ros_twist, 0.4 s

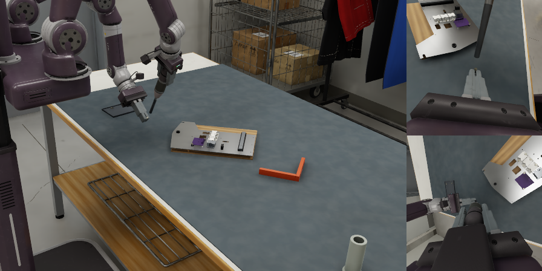R 435 -112 254, 19 48 -85, 19 -87 -45, 36. L 409 -1 61, 9 -74 -66, -99 -13 1, 2. Base. Camera -430 -1482 845, 54 71 -45, 80 -59 2

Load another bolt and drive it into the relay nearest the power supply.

right_twist: {linear: {x: 0.000, y: 0.005, z: -0.003}, angular: {x: 0.00, y: 0.00, z: 0.00}}
right_gripper: {position: 0.026}
left_twist: {linear: {x: 0.000, y: -0.002, z: 0.001}, angular: {x: 0.00, y: 0.00, z: 0.00}}
left_gripper: {position: 0.000}
cmd_vel: {linear: {x: 0.000, y: 0.000}, angular: {z: 0.000}}
